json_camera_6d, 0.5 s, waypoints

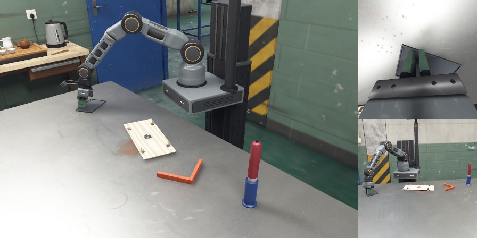R -507 -75 1650, -22 88 41, -21 -45 87, 11. Base. Camera 1477, -2 -88 -47
{"arm": {"position": [-0.507, -0.075, 1.650], "rotation": [-0.954, -0.103, -0.281, -0.206, -0.455, 0.866], "gripper": 0.011}, "base": [0.000, 0.000, 0.000]}

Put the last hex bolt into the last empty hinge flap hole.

{"arm": {"position": [-0.506, -0.074, 1.650], "rotation": [-0.954, -0.103, -0.281, -0.206, -0.455, 0.866], "gripper": 0.020}, "base": [0.000, 0.000, 0.000]}
